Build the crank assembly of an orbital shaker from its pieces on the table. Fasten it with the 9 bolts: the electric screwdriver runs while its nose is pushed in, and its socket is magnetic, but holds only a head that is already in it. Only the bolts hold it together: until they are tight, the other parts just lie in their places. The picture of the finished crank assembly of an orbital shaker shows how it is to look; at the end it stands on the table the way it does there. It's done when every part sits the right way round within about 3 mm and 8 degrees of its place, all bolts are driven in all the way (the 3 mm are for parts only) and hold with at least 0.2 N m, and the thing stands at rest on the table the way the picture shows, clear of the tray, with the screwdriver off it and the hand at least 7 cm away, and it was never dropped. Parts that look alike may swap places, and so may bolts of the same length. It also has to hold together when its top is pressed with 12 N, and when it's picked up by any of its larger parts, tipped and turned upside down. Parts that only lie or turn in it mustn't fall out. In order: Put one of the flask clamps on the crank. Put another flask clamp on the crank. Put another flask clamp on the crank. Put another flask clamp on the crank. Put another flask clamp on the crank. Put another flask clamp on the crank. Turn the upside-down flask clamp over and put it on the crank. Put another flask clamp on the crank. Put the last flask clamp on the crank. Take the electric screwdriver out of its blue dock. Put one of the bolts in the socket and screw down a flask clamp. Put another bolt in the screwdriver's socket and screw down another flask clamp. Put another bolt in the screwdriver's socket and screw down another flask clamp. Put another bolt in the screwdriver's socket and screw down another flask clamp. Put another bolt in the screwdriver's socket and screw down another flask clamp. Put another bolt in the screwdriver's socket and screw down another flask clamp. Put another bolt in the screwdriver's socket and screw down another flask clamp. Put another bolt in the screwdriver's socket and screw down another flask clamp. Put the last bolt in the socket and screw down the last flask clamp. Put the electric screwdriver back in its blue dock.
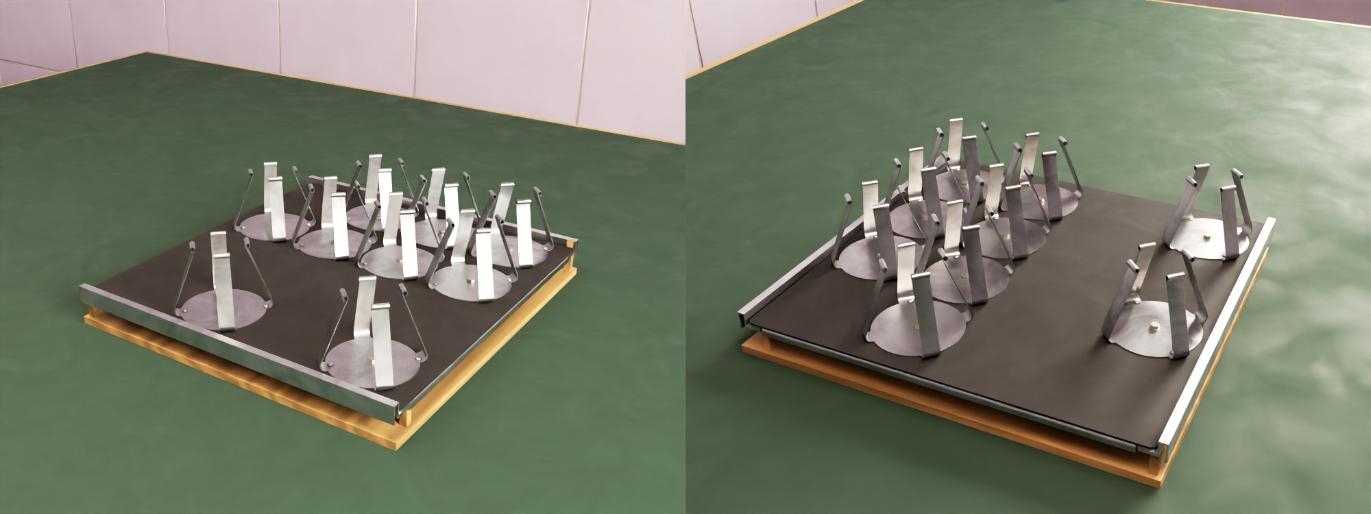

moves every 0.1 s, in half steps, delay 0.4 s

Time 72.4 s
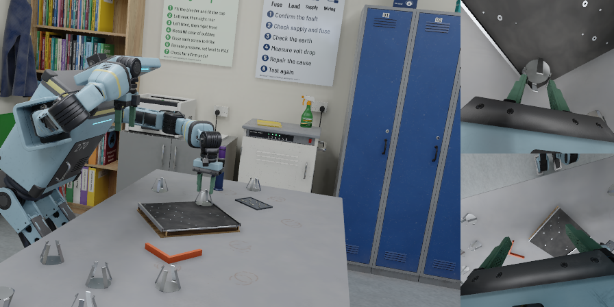C512 R418585692501600500520500598110e387566632 L495650740499600500405499532042e451591802

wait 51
L500502500
hold
L500502502
L498504502
L498506502
hold
L500504502
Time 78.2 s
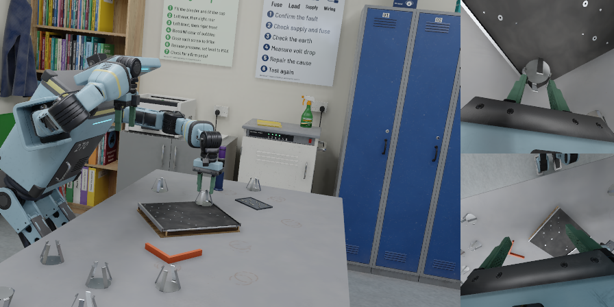C512 R418585692501600500520500598110e387566632 L495650740499600500405499532042e451591802

hold
hold
hold
hold
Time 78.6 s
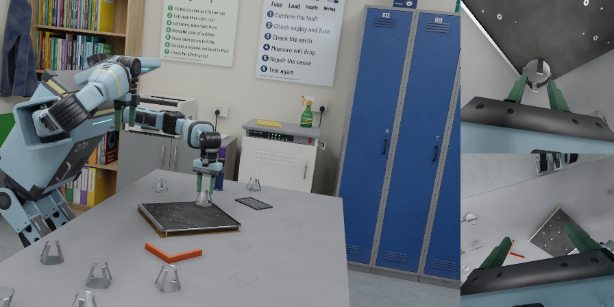C512 R418585692501600500520500598110e387566632 L495650740500600500405500532042e451592803

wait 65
L498500500500500500515
hold
hold
hold
hold
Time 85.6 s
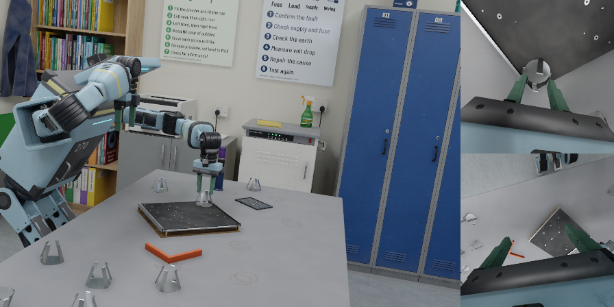C512 R418585692501600500520500598110e387566632 L495651740500600500405500532042e451592803

L502494500
L502486498
L502476498
L502470500
L502466502
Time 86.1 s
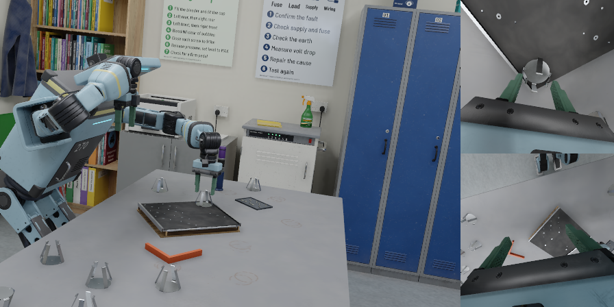C512 R418585692501600500520500598110e387566632 L494651740500600500405500532057e451592803

L500468502
L500474500
L500484500
L498492500
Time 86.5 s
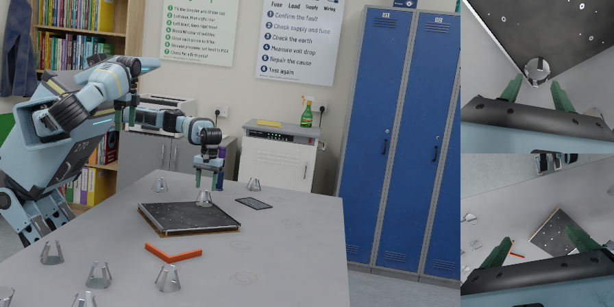C512 R418585692501600500520500598110e387566632 L495645740500600500405500532057e451590803

hold
L500500500
hold
hold
